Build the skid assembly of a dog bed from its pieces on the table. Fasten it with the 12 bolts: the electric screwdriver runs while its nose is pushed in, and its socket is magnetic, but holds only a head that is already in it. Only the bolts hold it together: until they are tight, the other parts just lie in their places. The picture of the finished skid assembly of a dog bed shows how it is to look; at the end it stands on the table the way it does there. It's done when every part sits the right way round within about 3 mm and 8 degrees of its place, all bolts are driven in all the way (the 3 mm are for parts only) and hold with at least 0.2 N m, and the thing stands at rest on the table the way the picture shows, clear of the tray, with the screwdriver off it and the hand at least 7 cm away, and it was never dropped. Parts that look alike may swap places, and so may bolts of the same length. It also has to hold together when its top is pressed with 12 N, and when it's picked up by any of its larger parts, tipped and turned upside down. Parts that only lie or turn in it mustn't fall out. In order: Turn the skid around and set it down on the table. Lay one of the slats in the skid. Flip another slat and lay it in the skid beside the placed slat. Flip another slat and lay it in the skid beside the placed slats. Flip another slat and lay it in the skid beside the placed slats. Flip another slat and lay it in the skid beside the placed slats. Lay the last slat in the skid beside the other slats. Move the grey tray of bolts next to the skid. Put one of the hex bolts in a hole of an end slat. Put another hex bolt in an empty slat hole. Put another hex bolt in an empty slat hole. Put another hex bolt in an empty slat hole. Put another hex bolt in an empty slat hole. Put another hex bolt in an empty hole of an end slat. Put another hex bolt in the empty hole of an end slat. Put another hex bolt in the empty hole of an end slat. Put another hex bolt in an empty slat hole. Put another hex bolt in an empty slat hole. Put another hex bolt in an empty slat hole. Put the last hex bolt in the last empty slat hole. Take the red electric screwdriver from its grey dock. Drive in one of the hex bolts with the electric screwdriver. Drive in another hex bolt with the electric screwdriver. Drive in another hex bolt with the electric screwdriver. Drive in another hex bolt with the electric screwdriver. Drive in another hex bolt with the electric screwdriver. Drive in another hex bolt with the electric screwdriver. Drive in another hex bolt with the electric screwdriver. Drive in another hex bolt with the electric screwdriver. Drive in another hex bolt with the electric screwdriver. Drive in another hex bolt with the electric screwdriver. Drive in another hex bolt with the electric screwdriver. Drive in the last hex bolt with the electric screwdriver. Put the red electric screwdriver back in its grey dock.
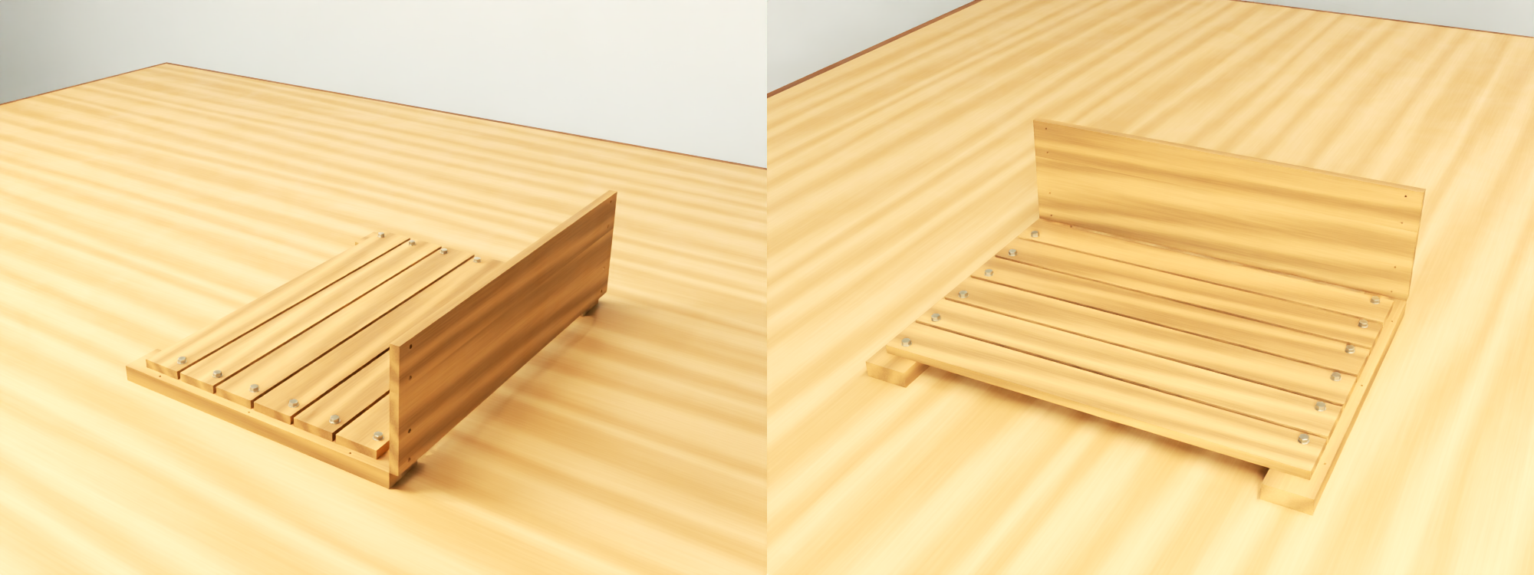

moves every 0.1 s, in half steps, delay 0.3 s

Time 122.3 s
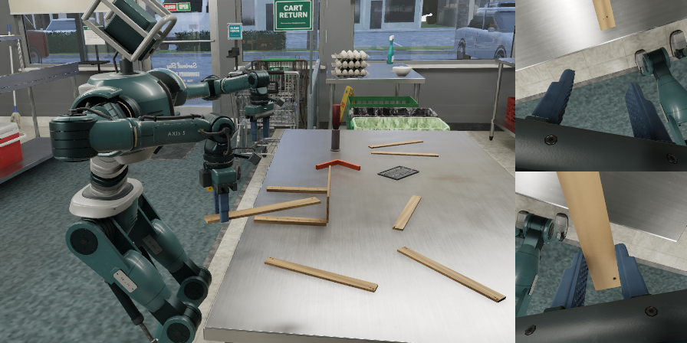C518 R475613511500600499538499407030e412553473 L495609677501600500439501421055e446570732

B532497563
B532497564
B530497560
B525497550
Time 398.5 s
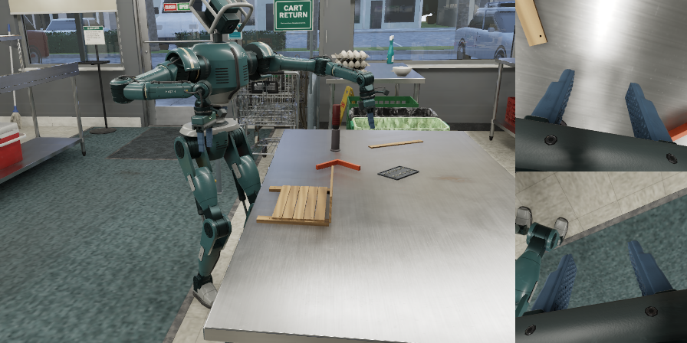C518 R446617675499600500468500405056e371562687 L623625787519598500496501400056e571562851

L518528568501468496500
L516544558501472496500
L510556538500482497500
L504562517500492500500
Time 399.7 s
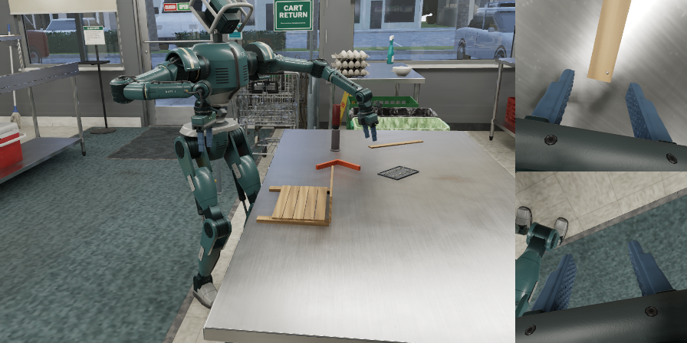C518 R446617675499600500468500405056e371562687 L629646810523597509533501406056e569565857

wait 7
L500500500500500500496
L512504505
L528512511500500500494
L539524515
L545534518
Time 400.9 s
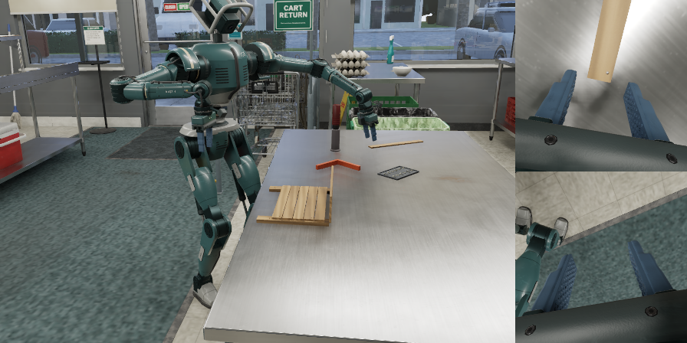C518 R446617675499600500468500405056e371562687 L630647810523597509533501406052e569565856

L535536514
L516532506
L504524501
L500514500
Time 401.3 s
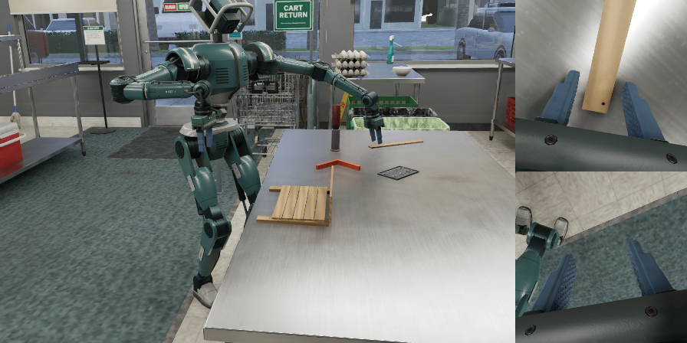C518 R446617675499600500468500405056e371562687 L639653813522597509533501406046e570570850

L500506500
hold
hold
L500504500500502500460
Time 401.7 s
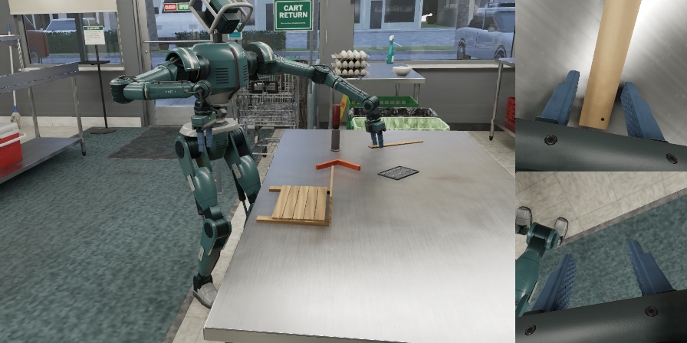C518 R446617675499600500468500405056e371562687 L639656814523597508533500406046e570572848

L500504500500502500460
L500504500500500500460
L500504500500500500463
L500504500
hold
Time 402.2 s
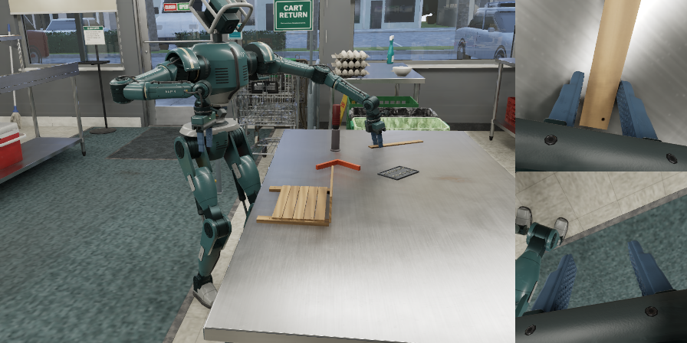C518 R446617675499600500468500405056e371562687 L639656814523597508533500406030e570572848

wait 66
L500500500
L500480500
L500456497
L497430492500502500500e500464521
L490420484500508500500
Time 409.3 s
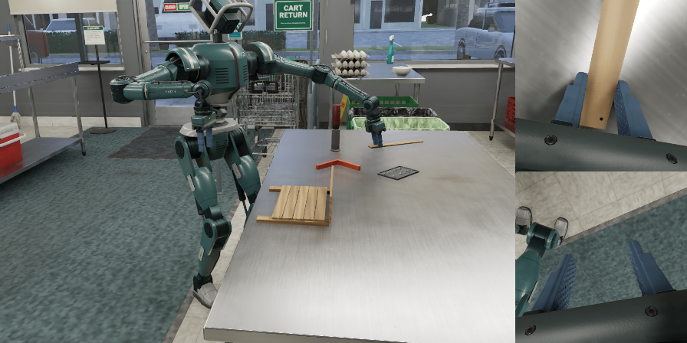C518 R446617675499600500468500405056e371562687 L639655813523597508533500405030e570571849

L479432466500520503500
L466454444500530506500
L460470434499534504500
L455482432499536504500
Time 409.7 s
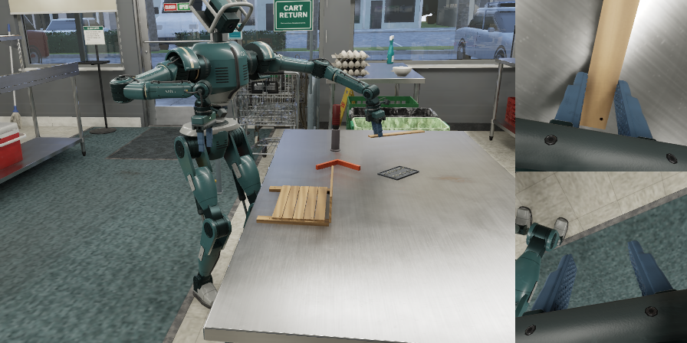C518 R446617675499600500468500405056e371562687 L637640809523597506525500403030e570564854

L455486435499538507500
L457488434499538507500
L458488432500536506500
L457488434502536504500e508496472
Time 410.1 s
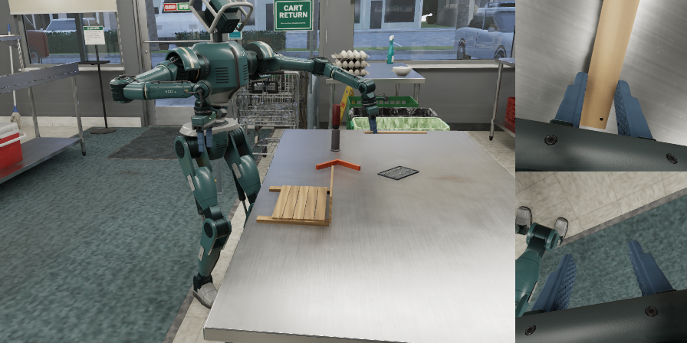C518 R446617675499600500468500405056e371562687 L627634795520598500497501400030e570563853

L456488441502536504500
L452488448500536506500
L448488453500536506500
L444486457502536504500
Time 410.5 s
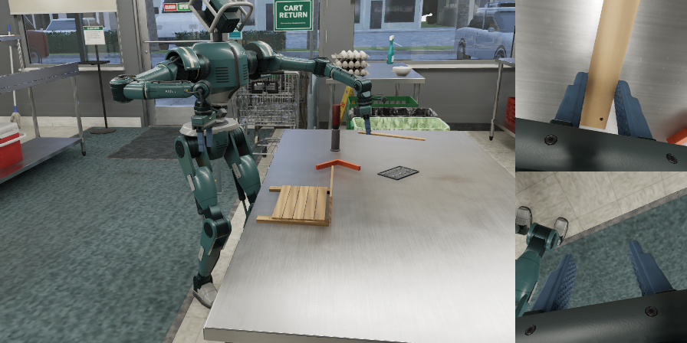C518 R446616675499600500468500405056e371561687 L617632781515599496470501405030e572563847

L436486464503536505500
L432488468503536505500
L432490475503538505500
L429490481505538504500
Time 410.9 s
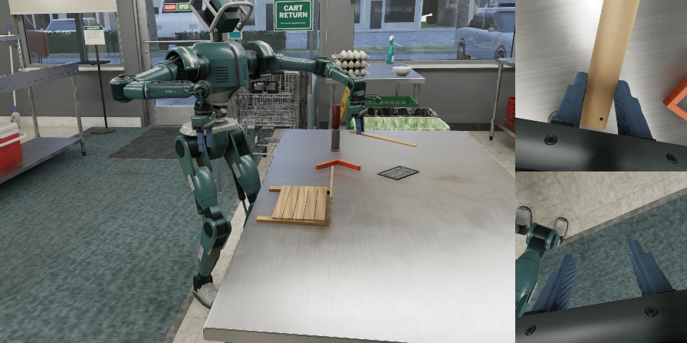C518 R446617675499600500468500405056e371561687 L604629771510599494444500417030e572563845

L425490486505536504500e501492498
L423492489505536504500
L421490490505536504500
L420490492505536504500
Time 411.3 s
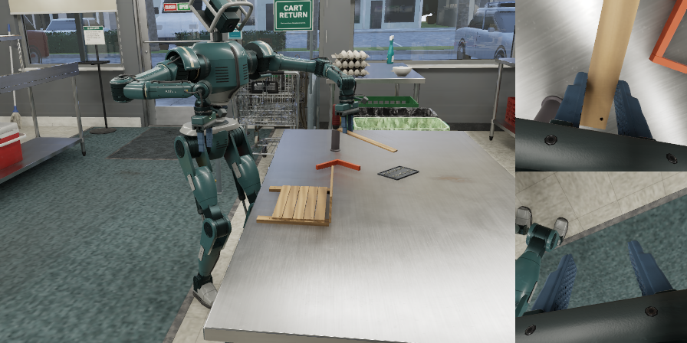C518 R446616675499600500468500405056e371561687 L588626767505600495423501437030e573563844

L421488490503536503500
L423488489503536503500
L431488491506532502500
L441490494504526501500
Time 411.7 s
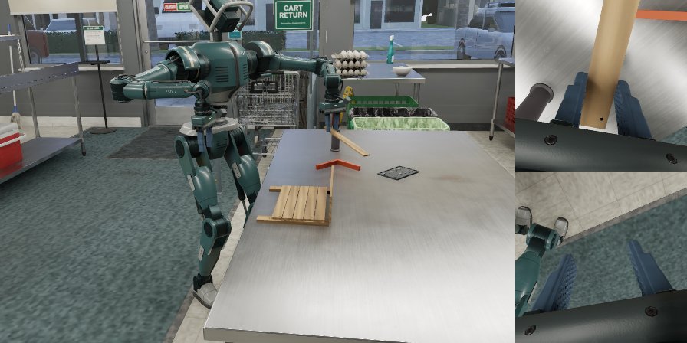C518 R446617675499600500468500405056e371561687 L570624765502600497408501461030e573563842

L466496497502516501500e503494487
hold
hold
hold
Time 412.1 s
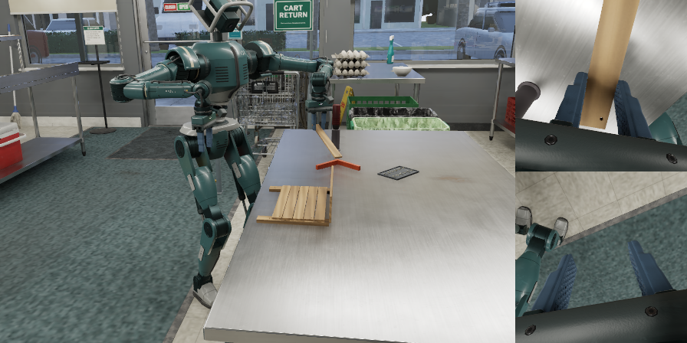C518 R446617675499600500468500405056e371562687 L558622764501600499402501479030e574562838

hold
L500500500
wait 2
B501498502
B504494506
B508488512
